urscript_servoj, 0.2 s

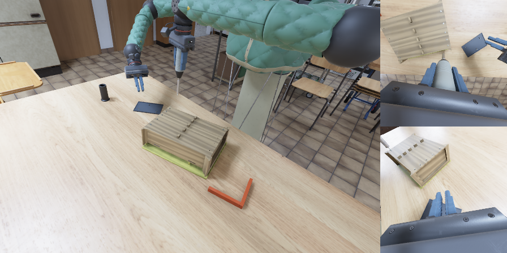R joints 69 55 -92 110 -74 31 -45, 717 -117 137, 15 78 -61, 98 -19 0, 9. L joints 94 41 -94 124 91 -87 -96, 616 77 321, 1 -1 -100, 2 -100 1, 37. Torso joints 734. Base. Camera 1028 725 621, -48 -61 -63, -83 55 9
servoj([1.1991, 0.9606, -1.5979, 1.9194, -1.2894, 0.5407, -0.7795]) # right
rq_move(234) # right
servoj([1.6470, 0.7167, -1.6325, 2.1624, 1.5924, -1.5210, -1.6776]) # left
rq_move(170) # left
set_torso([0.734])
set_base([0.000, 0.000, 0.0000])

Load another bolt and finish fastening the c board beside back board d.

servoj([1.3107, 0.9542, -1.7121, 1.9723, -1.6154, 0.5253, -0.3288]) # right
rq_move(233) # right
servoj([1.6558, 0.7630, -1.6285, 2.1955, 1.5970, -1.5366, -1.6382]) # left
rq_move(193) # left
set_torso([0.727])
set_base([0.000, 0.000, 0.0003])
